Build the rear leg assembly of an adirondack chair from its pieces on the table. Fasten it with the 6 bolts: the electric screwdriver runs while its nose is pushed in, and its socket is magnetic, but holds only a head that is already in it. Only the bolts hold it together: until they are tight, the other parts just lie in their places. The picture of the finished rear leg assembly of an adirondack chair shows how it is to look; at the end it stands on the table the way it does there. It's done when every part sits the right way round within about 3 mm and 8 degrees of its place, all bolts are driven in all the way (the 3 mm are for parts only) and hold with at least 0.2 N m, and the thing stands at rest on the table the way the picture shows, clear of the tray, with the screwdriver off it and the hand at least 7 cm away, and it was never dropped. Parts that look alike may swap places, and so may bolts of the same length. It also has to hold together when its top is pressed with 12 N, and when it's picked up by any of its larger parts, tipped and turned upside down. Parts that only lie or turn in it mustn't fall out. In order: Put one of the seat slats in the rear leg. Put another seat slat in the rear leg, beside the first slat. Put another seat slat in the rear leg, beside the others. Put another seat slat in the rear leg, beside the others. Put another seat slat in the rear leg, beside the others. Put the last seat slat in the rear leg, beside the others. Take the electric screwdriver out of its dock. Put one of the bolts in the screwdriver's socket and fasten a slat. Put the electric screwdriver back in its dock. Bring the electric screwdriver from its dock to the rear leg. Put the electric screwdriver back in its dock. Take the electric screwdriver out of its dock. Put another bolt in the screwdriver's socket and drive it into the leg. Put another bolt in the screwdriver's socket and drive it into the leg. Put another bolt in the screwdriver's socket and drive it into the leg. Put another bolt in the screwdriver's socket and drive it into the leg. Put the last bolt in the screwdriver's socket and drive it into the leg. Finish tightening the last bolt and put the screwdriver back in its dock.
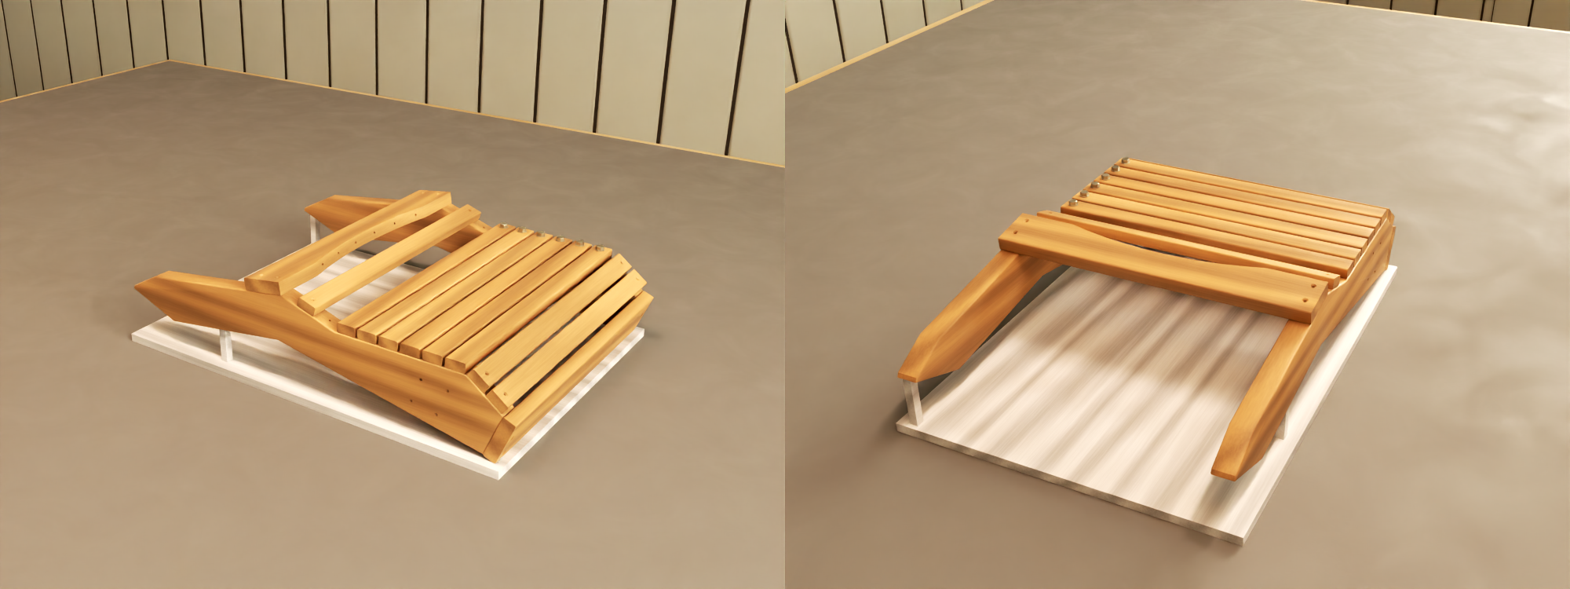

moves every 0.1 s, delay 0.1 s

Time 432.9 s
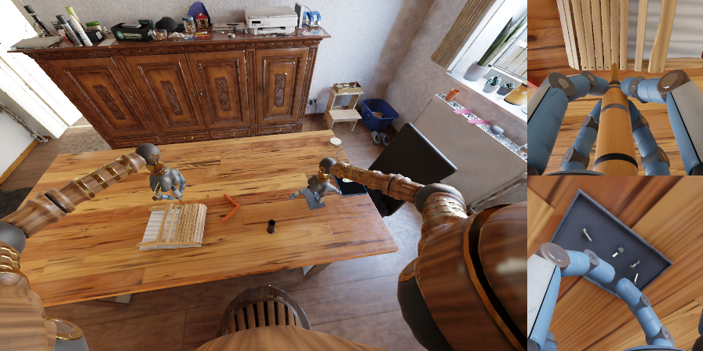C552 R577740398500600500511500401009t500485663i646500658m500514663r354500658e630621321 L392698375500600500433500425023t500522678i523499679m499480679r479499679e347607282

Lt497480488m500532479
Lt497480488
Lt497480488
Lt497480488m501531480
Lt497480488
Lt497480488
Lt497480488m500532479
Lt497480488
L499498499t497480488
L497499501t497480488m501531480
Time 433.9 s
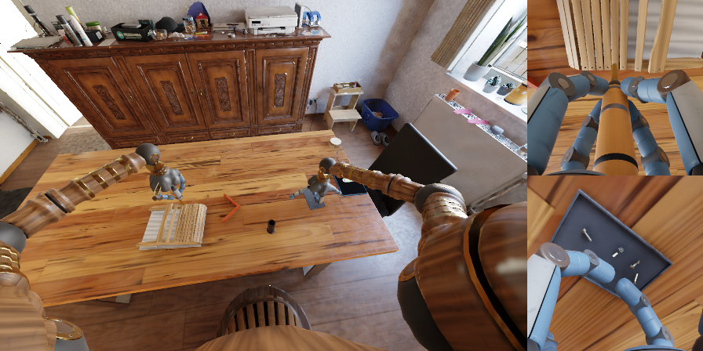C552 R577740398500600500511500401009t500485663i646500658m500514663r354500658e630621321 L392698375500600500433500425023t500522678i522499679m499480679r479499679e347607282

L494499503t497480488
L493500504t497480488
L492501504t497480488m500532479
L493502503t497480488
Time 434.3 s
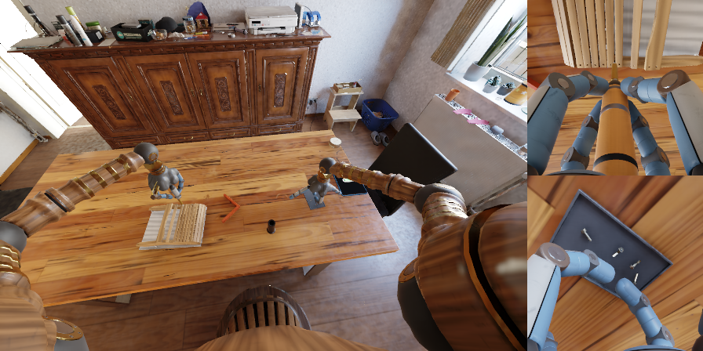C552 R577740399500600500511500401009t500485663i646500658m500514663r354500658e630621321 L389698377500600500433500425023t500522678i523499679m499480679r479499679e347607283

L495502501t497480488
L498502500t497480488m501531480
L499502499t497480488
L500501499t497480488
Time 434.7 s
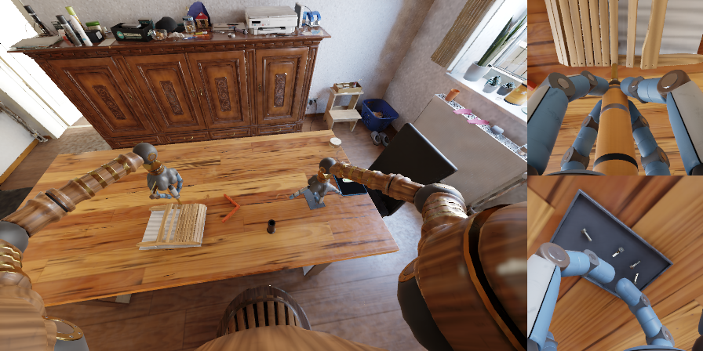C552 R577740398500600500511500401009t500485663i646500658m500514663r354500658e630621321 L387700378500600500433500425023t500522678i523499679m499480679r479499679e348608283

L501501499t497480488m500532479
L501501499t497480488
Lt497480488
Lt497480488m501531480
Lt497480488r528498483
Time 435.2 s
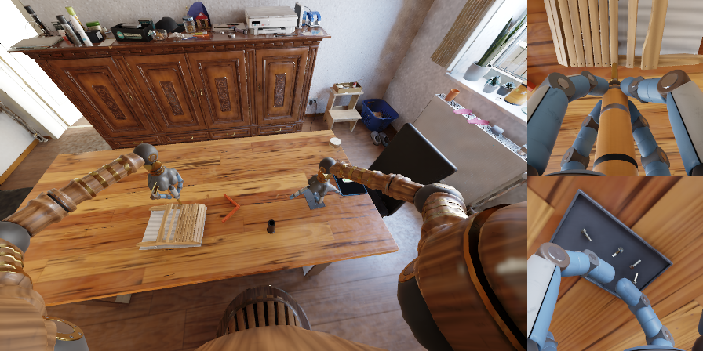C552 R577740399500600500511500401009t500485663i646500658m500514663r354500658e630622321 L387701378500600500433500425023t500522678i522499679m499480679r479499679e348608283

Lt497480488
Lt497480488r529499482
Lt497480488
Lt497480488
L500499499t497480488
L501498499t497480488
L501497498t497480488
L500496498t497480488
L499497498t497480488
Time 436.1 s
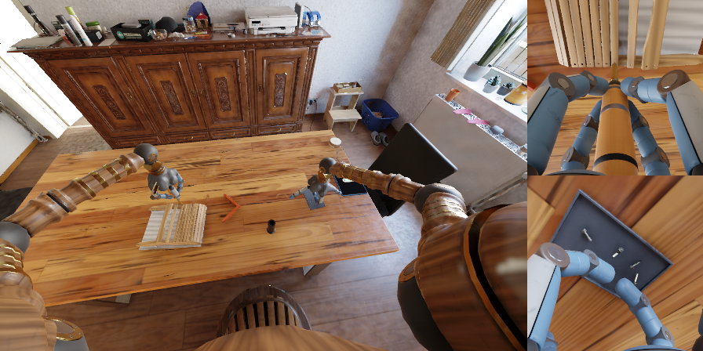C552 R577740398500600500511500401009t500485663i646500658m500514663r354500658e630621321 L387700378500600500433500425023t500522678i523499679m499480679r479499679e348608283

L500500499t497480488
L501501499t497480488
L501500499t497480488
Lt497480488i469500480m500532479
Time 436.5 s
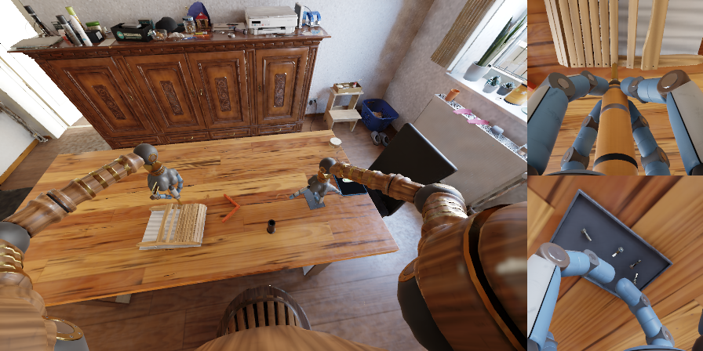C552 R577740399500600500511500401009t500485663i646500658m500514663r354500658e630621321 L387701378500600500433500425023t500522678i522499679m499480679r479499679e348608283

Lt497480488
Lt497480487
Lt497480488
Lt497480488m500531480
Lt497480488
Lt497480488
L500498498t497480488m500532479
L500497499t497480488
L500496501t497480488
Lt497480488
L500499500t497480488e502497506
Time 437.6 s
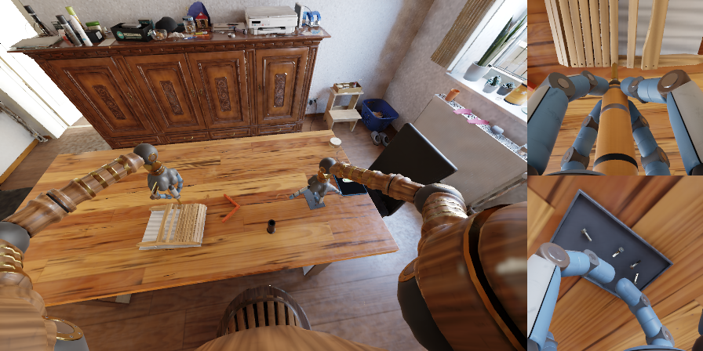C552 R577740398500600500511500401009t500485663i646500658m500514663r354500658e630621321 L387700378500600500433500425023t500522678i522499679m499480679r479499679e348608283

L500500499t497480488
L500500499t497480488
Lt497480488
Lt497480488
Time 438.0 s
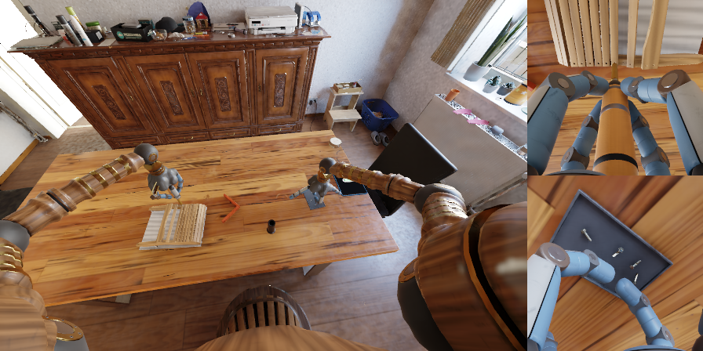C552 R577740398500600500511500401009t500485663i646500658m500514663r354500658e630622321 L387701378500600500433500425023t500522678i522499679m499480679r479499679e348608283

Lt497480488
Lt497480488
Lt497480488
Lt497480488
L500499498t497480488
L500499499t497480488
L500500499t497480488m501531480
L501501499t497480488
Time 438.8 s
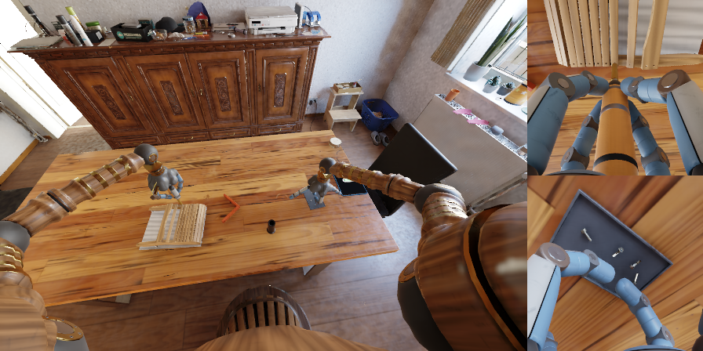C552 R577740398500600500511500401009t500485663i646500658m500514663r354500658e630622321 L387701378500600500433500425023t500522678i522499679m499480679r479499679e348608283

L501501499t497480488m500532479
L501501499t497480488
L500500499t497480488
L500500499t497480488
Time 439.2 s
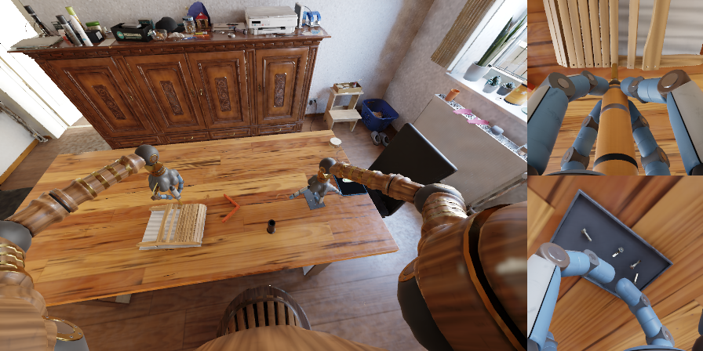C552 R577740398500600500511500401009t500485663i646500658m500514663r354500658e630622321 L387702378500600500433500425023t500522678i522499679m499480679r479499679e348609283

L500500499t497480488
Lt497480488
Lt497480488
Lt497480488
Lt497480488
Lt497480488
Lt497480488
Lt497480488
Lt497480488
Lt497480488
Lt497480488
Lt497480488
Lt497480488m501531480
Lt497480488
Lt497480488
Lt497480488m500532479
Lt497480488
Lt497480488
Lt497480488m500531480
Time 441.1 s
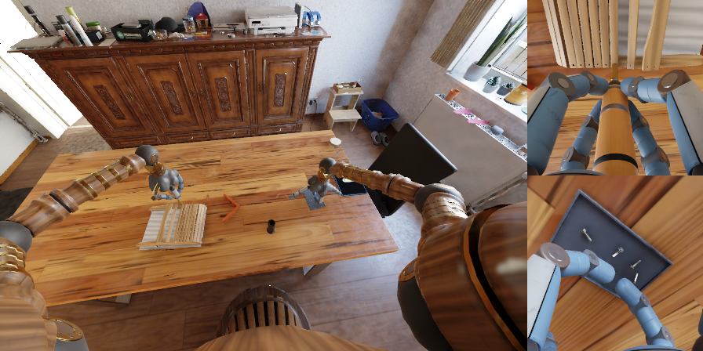C552 R577740399500600500511500401009t500485663i646500658m500514663r354500658e630622321 L387703378500600500433500425023t500522678i522499679m499480679r479499679e348609284

Lt497480488
Lt497480488
Lt497480488m500532479
Lt497480488
Lt497480488
Lt497480488m500531480
Lt497480488
Lt497480488
L501499499t497480488m500532479
Lt497480488
L502499499t497480488
L502499499t497480488m501531480
L503499499t497480488m501532479
L502499499t497480488i469499481
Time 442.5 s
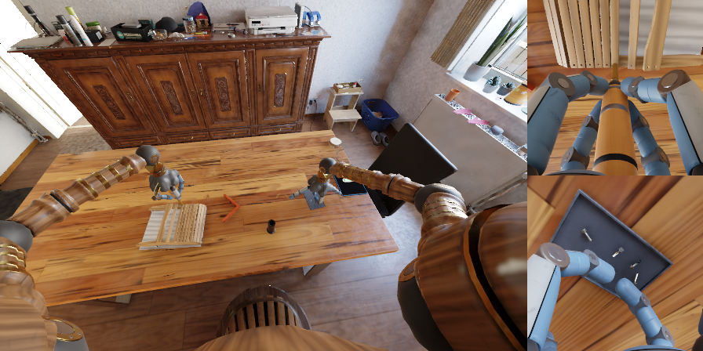C552 R577740398500600500511500401009t500485663i646500658m500514663r354500658e630622321 L388703378500600500433500425023t500522678i522499679m499480679r479499679e349609284

Lt497480488
L499500499t497480488
Lt497480488
Lt497480488
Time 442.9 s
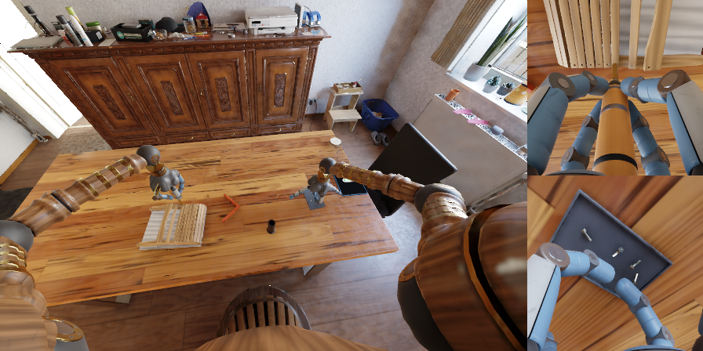C552 R577740399500600500511500401009t500485663i646500658m500514663r354500658e630622321 L388703378499600500433500425023t500522678i522499679m499480679r479499679e349609284

Lt497480488
Lt497480488
Lt497480488
Lt497480488
Lt497480488
Lt497480488
Lt497480488
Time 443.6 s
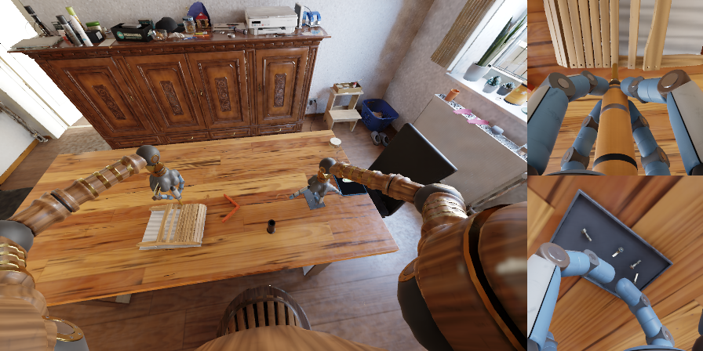C552 R577740399500600500511500401009t500485663i646500658m500514663r354500658e630622321 L388703378499600500433500425023t500522678i522499679m499480679r479499679e349609284

Lt497480488
Lt497480488
Lt497480488m500532479
Lt497480488
Lt497480488
Lt497480488r528499482
Lt497480488
Lt497480488
Lt497480488
L500499499t497480488
Lt497480488m501532479
Lt497480488
Lt497480488r529499482
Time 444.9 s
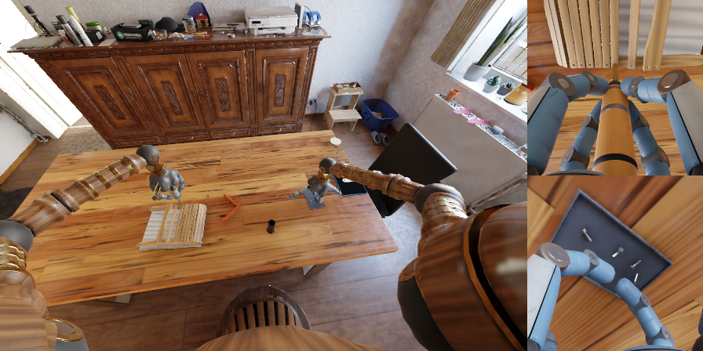C552 R577740399500600500511500401009t500485663i646500658m500514663r354500658e630622321 L387703378499600500433500425023t500522678i522499679m499480679r479499679e349609284

Lt497480488
L500500499t497480488
L500501499t497480488
L501502499t498490495i484500492m500517491r515499492
Lt500501500i499500500m500501500r501500500
Li501500500m500499500r499500500
Lt500501500i501500500m500498500r499500500
hold
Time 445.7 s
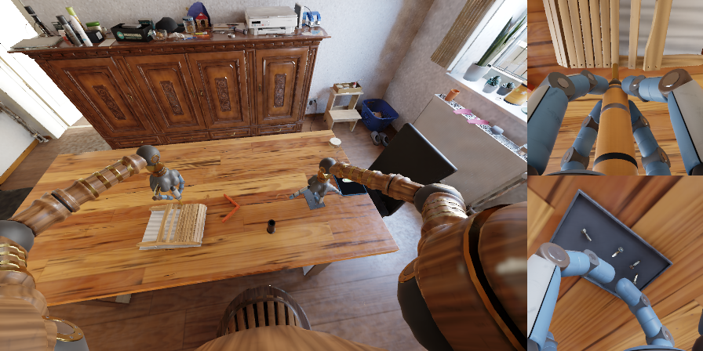C552 R577740399500600500511500401009t500485663i646500658m500514663r354500658e630622321 L388703379499600500433500425027t500525678i524499679m499478680r477500680e349609284

hold
Lt500500499
Li500499499
Lt500499499r501499499
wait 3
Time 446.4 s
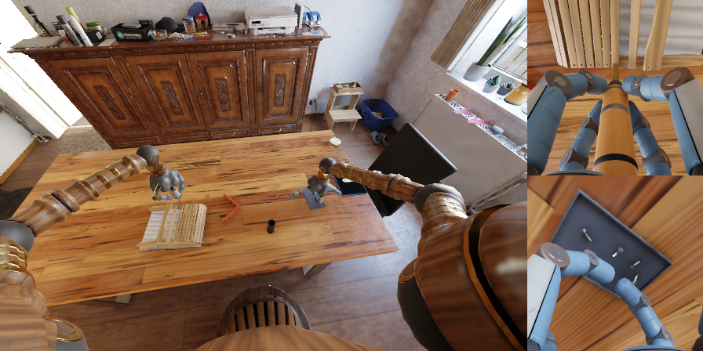C552 R577740399500600500511500401009t500485663i646500658m500514663r354500658e630622321 L388703379500600500433500425029t500525678i525498679m499477679r477499679e349609284

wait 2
Lt500502501i497502500m501505499r501500499
Li495502500m501506500r501501500
Li499501500m501502499
Lt500494497i491500495m501510494r510500495
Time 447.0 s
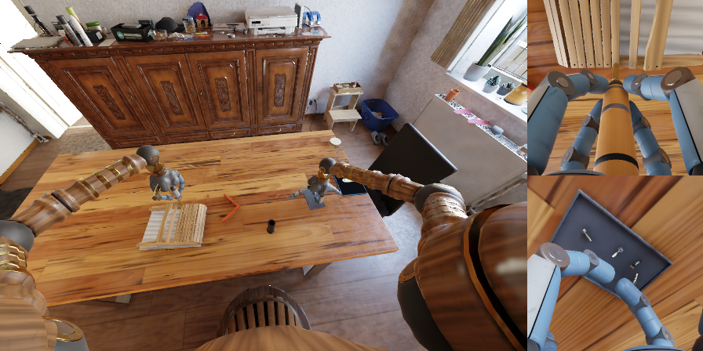C552 R577740399500600500511500401009t500485663i646500658m500514663r354500658e630622321 L388703379500600500433500425028t500527679i524500679m499479680r477500679e349609284

L499502498t500488494i483500490m501518489r519500490
L499503498t500485492i478500487m501523486r524500486
L499504499
L499506499r522500487
L499506499
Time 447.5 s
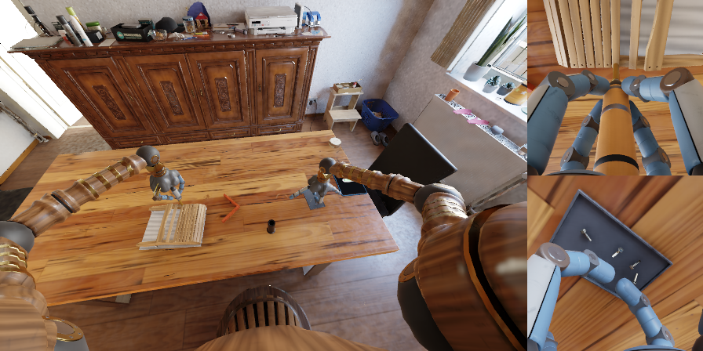C552 R577740399500600500511500401009t500485663i646500658m500514663r354500658e630622321 L388704379500600500433500425024t500524677i523500678m500480678r479500678e349610284

L499506499
L499506499m500522487
L499506498
hold
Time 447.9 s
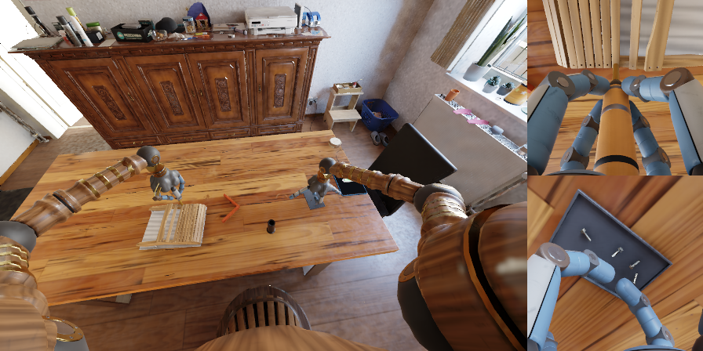C552 R577740399500600500511500401009t500485663i646500658m500514663r354500658e630622322 L387704379500600500433500425024t500524677i523500678m500480678r479500678e349610285

L499506498
Li479499488
L499506498
hold
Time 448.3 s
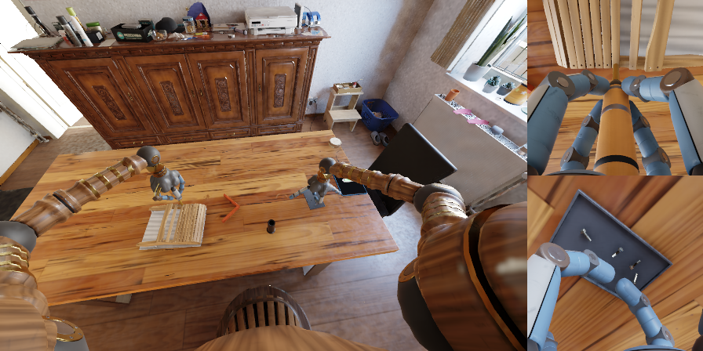C552 R577740399500600500511500401009t500485663i646500658m500514663r354500658e630622322 L387705379500600500433500425024t500524677i522500678m500480678r479500678e349610285

L499506498
hold
L499507498t500487494
hold
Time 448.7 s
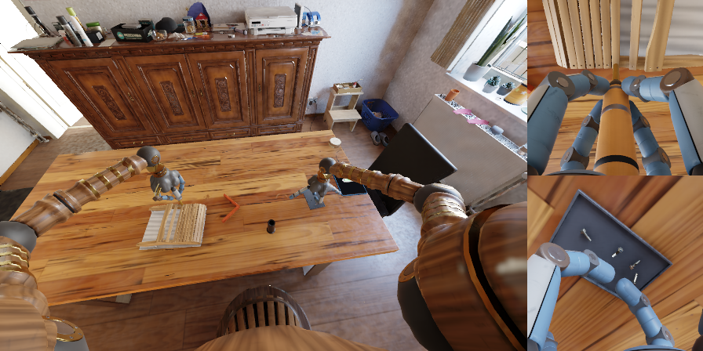C552 R577740399500600500511500401009t500485663i646500658m500514663r354500658e630622322 L387705379500600500433500425024t500524677i522500678m500480678r479500678e349610285

Lt500487493i479500488
L499507498
hold
hold
